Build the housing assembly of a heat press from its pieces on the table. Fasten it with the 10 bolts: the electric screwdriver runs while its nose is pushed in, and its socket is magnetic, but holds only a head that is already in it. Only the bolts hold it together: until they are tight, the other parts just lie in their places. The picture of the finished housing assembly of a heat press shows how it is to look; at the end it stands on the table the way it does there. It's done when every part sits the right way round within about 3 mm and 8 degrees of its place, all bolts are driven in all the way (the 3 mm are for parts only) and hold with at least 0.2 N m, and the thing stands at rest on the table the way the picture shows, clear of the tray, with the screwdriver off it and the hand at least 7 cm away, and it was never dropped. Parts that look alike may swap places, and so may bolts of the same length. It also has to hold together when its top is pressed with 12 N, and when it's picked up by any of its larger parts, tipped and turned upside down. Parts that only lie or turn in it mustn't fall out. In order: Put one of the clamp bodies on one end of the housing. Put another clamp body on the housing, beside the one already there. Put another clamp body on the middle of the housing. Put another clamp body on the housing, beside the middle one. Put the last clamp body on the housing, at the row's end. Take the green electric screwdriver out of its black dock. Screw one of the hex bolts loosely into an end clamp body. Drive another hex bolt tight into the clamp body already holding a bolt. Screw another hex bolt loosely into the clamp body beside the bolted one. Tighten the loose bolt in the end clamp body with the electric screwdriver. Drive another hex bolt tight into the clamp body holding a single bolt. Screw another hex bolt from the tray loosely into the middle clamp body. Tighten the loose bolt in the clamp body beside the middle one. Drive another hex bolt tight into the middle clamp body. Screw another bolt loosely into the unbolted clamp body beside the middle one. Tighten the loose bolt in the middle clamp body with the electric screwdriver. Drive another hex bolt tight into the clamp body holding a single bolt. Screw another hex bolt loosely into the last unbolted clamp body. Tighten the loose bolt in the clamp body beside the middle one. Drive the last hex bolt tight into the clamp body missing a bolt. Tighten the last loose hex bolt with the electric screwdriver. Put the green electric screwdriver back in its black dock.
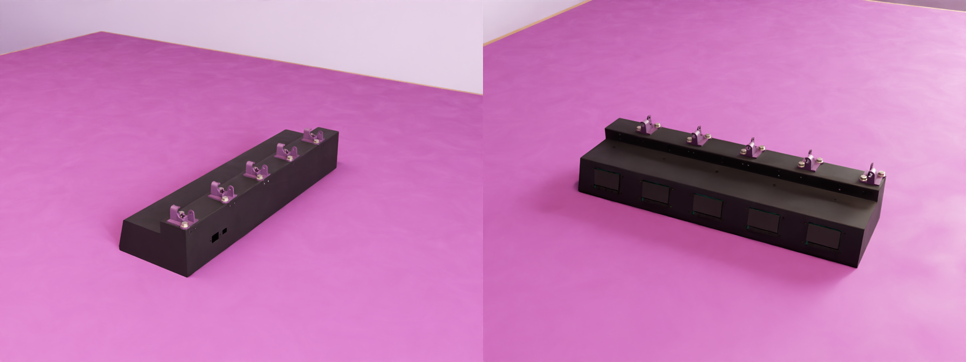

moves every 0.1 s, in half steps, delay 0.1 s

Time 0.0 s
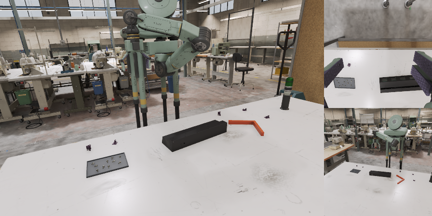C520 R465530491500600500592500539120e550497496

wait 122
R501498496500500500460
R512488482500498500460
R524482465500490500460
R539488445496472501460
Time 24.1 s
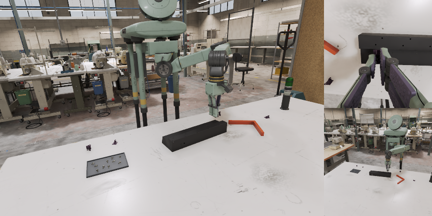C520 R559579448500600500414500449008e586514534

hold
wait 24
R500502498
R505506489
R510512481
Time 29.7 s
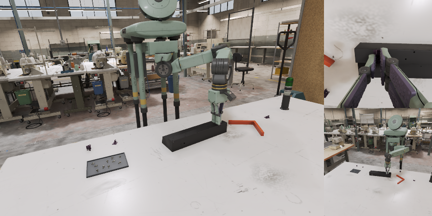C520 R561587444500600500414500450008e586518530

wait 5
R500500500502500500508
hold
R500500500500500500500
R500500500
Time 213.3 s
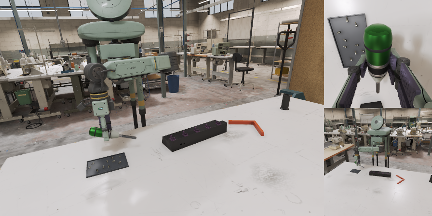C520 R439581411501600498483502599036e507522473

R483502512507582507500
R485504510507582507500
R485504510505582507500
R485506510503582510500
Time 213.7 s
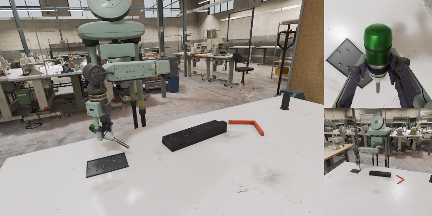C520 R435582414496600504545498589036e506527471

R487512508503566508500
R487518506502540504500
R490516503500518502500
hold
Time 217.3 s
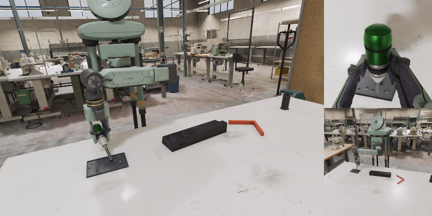C520 R432587414494599509583500556036e505533468

R497508490
hold
R498498498
R496496497
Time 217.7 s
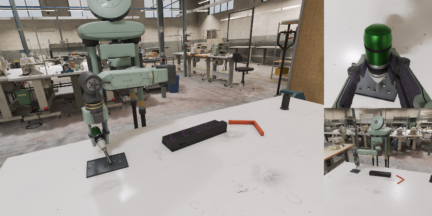C520 R431588413494599509582500557036e503534466

R494496497
R494496499
R498496500
hold
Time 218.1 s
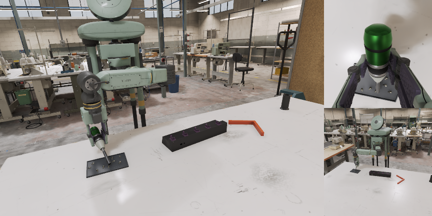C520 R430588412494599509582500557036e502534465

R502494502
R502490502
R502488504
R504490518500512500500
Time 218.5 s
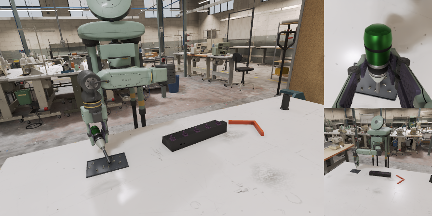C520 R430587412494599509582500557036e503533466

R507492535500528500500
R507494541500534500500
R509498535500532500500
R507500521500520500500
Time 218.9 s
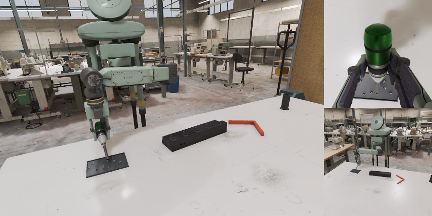C520 R432586420495599509592501540036e505533469

R501500508
R500498502502502500500
hold
hold
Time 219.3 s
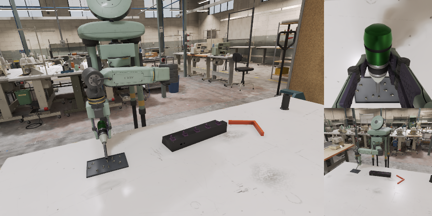C520 R432586421496599510594500534036e506534470

hold
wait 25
R502498500499502496500
R510504501500514486500
R518508502503526473500e475456477
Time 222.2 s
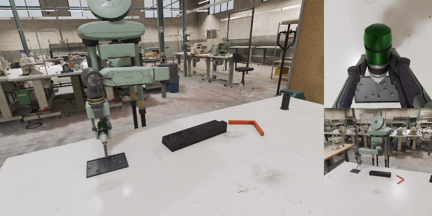C520 R433586421499599510595498532036e506533469

R522506499506532467500e462434471
R522500497508532467500e454424472
R522498495510532466500e448432470
R519496492510528468500
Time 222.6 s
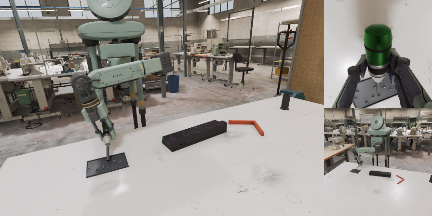C520 R437588421525596513596474508036e499521464

R513500490507518479500
R509504491503510490500
hold
hold
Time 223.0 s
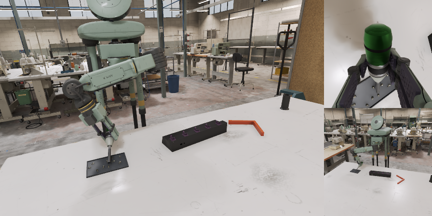C520 R440589419539591513592461495036e491516459

hold
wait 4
R500500500
hold
hold
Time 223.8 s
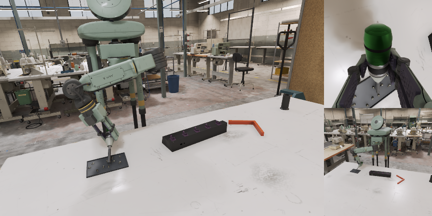C520 R440589419539591513592461495036e491516459

hold
hold
hold
hold
hold
R500500500
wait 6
R498500500
hold
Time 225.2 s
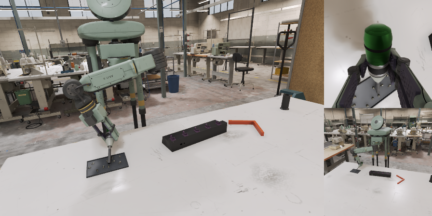C520 R440589419539591513592461495036e491516459

hold
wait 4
R500500498
R501500496
R501498494
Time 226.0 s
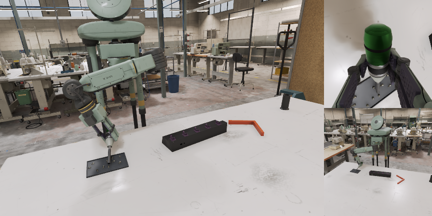C520 R440589419539591512592461495036e491516459

hold
hold
hold
hold
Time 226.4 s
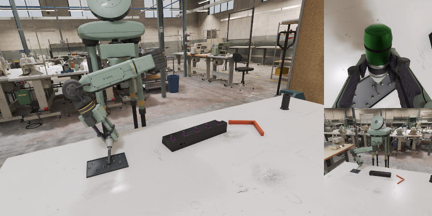C520 R440589418539591513592461495036e491516459

hold
hold
hold
R500500500502500500500
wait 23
R501498494
R503500490
R501500490
R499500494
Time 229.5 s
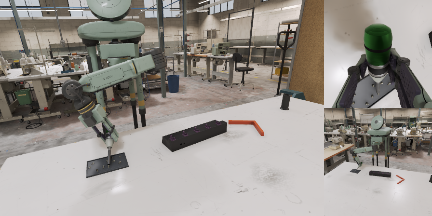C520 R441589417539591513592461495036e491517458

R499500496
R502500498
R504500498
R504500498
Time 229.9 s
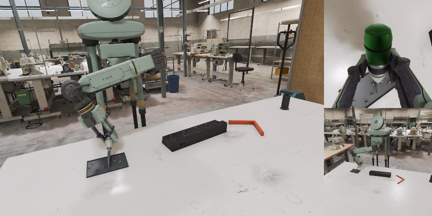C520 R441589416540591512592461495036e490517458

R502500498
R501500496
R499500496
R499500494
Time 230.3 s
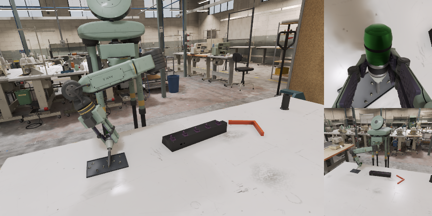C520 R441589415540591512592461495036e490517458

R501500490
R502500488
R503500490
R501500492
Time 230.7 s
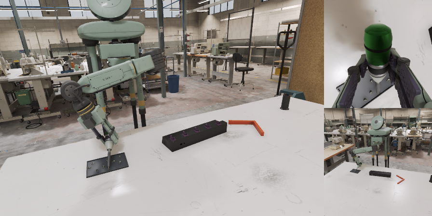C520 R441589413539591513592461495036e490517457

R501500494
hold
R501500496
hold
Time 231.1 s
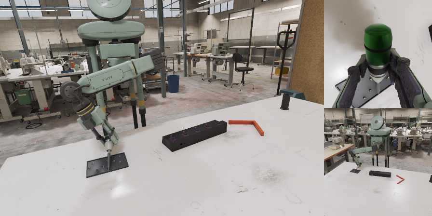C520 R442589412539591513592461495036e489517457

hold
hold
R500498500
R501496504501498504500
R499496510498492516500
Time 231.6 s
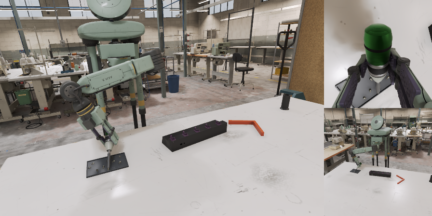C520 R442589412539591513592461495036e489517457

R496494515497488525500
R496494517496486529500
R496498515497488525500
R499498506498494512500
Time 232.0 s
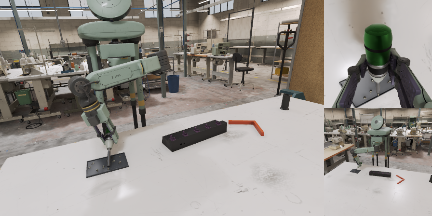C520 R441589415523596513597476503036e497519463

hold
hold
hold
hold
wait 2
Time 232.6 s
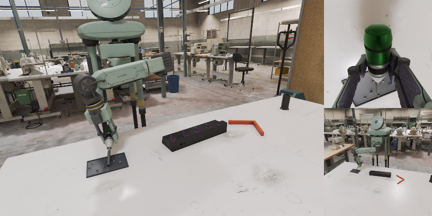C520 R441589416517598513598482505036e500521465

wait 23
R494498497499488504500
R482498488493466511500
R473498479490448517500
R466496474493442521500
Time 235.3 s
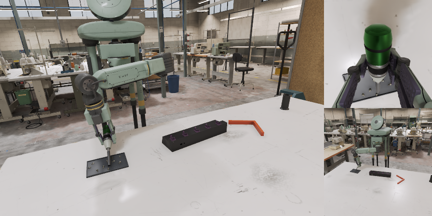C520 R438589414510599512597487523036e500522465

R470496474494448519500
R483500478498468512500
R492502485499482508500
hold
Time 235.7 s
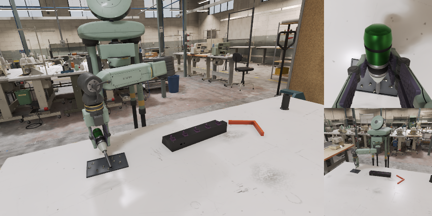C520 R433589408494599510585499553036e501525466

R498498498
R494496499
R494496499
hold
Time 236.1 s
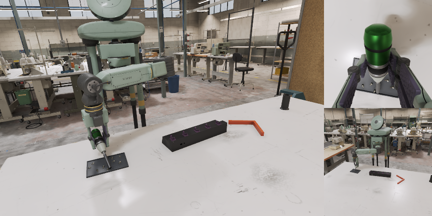C520 R432589408493599510584500554036e501526465

R500494500
R502492502
R502492502
R502490500
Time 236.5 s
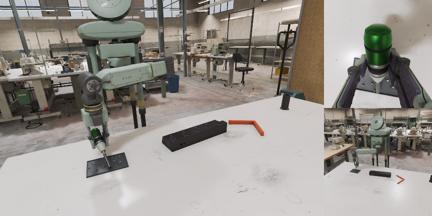C520 R432588408493599510584500554036e501525465

R501490510500508500500
R502492528500520500500
R505494538500528500500
R507498535500528500500
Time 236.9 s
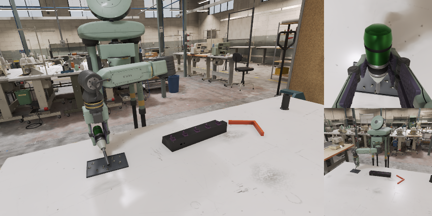C520 R432587412494599510589500545036e502525467

R505500526500520500500
hold
hold
hold
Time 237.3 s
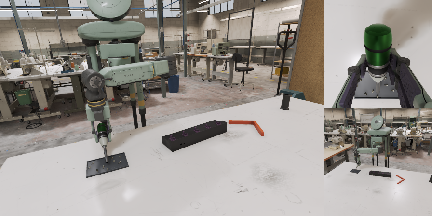C520 R433587416496599510594501535036e505525469

hold
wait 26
R506500497496498513500
R513502494490496532500
R519504494487492542500
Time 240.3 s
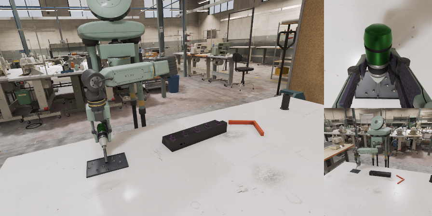C520 R434587416492599509594504535036e506526471

R520504495489492542500
R513506494492494529500
R509508491494496517500
R505506491497498508500
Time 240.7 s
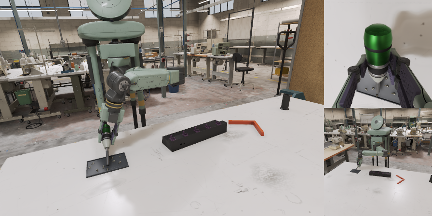C520 R437588415464593500586533538036e516540484

hold
hold
hold
hold
hold
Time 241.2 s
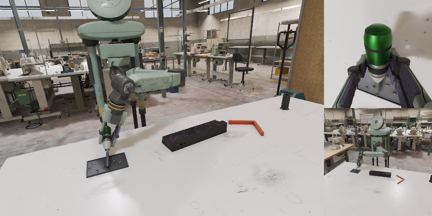C520 R438589413461592498585537538036e517542486

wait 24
R500500498
R501500494
R503500490
R503500490
R501500494
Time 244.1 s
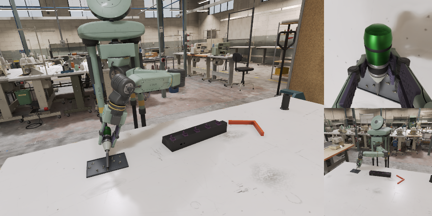C520 R438589412461592498585537538036e517542485

R499500494
R499500496
R501500496
R503500494
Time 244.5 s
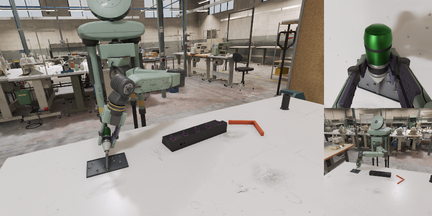C520 R438589411461592498585537538036e516542484

R501500496
R502500498500500502500
R502500498497496508500
R501500496496492515500
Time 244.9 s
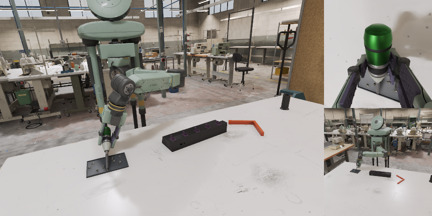C520 R438589411460592498584538538036e516543484

R501500496496490519500
R504498498496490517500
R504500498499494510500
R504498498
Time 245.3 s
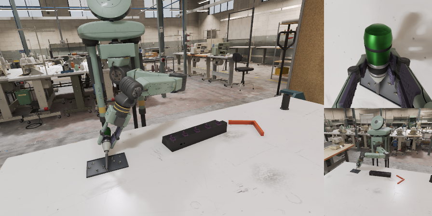C520 R438589411449586493577549542036e518549490

R502498500
R502496500499500496500
R500494502502506486500
R501494504505510475500
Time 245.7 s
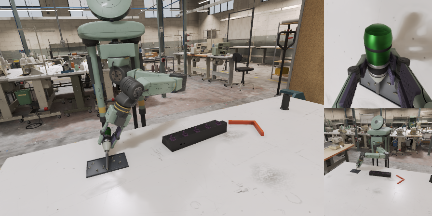C520 R439589411450587494578547542036e518549490

R499496506506514471500
R499498506506514471500
R499498506506516471500
R499496506506514471500
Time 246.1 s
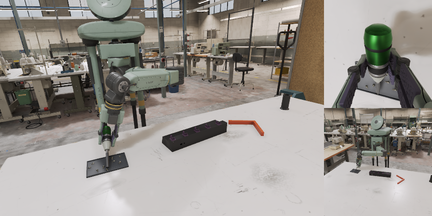C520 R438589412470595503590527535036e515539481

R499498504506514471500
R499498504506514471500
R499496504506514471500
R499496504506514471500
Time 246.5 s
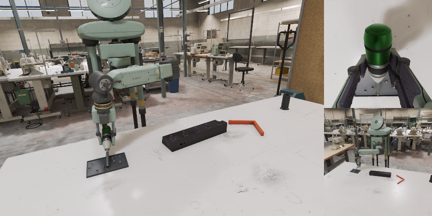C520 R438589413493599510597504525036e508529472

R499498504506516471500
R499498504506516471500
R499498504506514471500
R501498504505512473500
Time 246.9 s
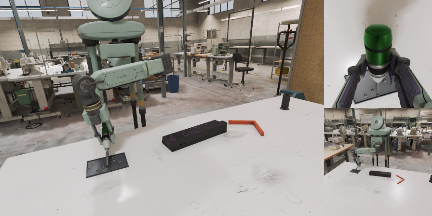C520 R438589414516598514597482513036e499522464

R500498502504508483500
hold
hold
hold
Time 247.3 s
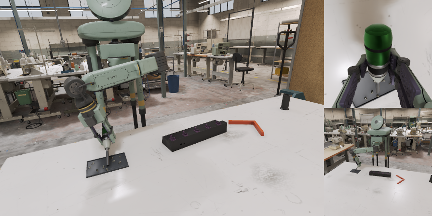C520 R438589415527595516596472508036e493519459

hold
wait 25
R498498496497496506500
R493496489494490517500
R490494483493484527500
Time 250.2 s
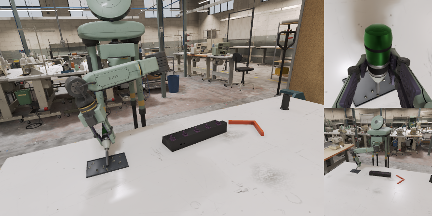C520 R438589414523596515596476511036e494520460

R490496481492480533500
R492500483494480531500
R494502487496488519500
R497502490499494508500
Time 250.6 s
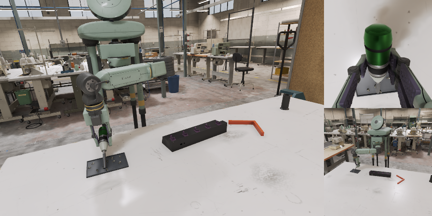C520 R436589410500599512597497525036e501526465

hold
R504498501
R509494505
R509494505
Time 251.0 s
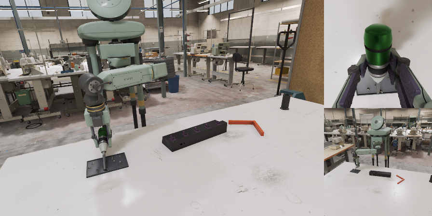C520 R436589410497599512596500526036e502527466

R504496503
R500496502
R498494500
R496492501
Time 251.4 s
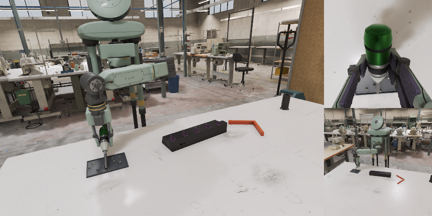C520 R437588410497599512596500526036e503527467

R496492501
R497492506500498500500
R493492521500492500500
R490494532500488500500
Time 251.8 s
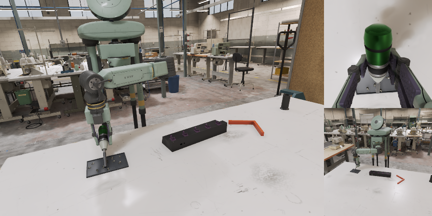C520 R436587411497599512596499528036e503526467

R490496532500490500500
R493498521500492502500e507492511
hold
R498498502
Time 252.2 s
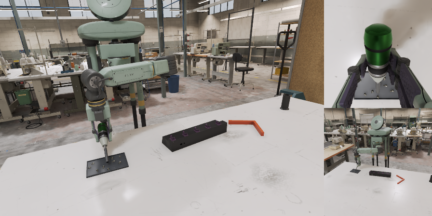C520 R434587417496599511594500535036e505525469

hold
hold
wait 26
R490502487503492490500
R478506473509484477500
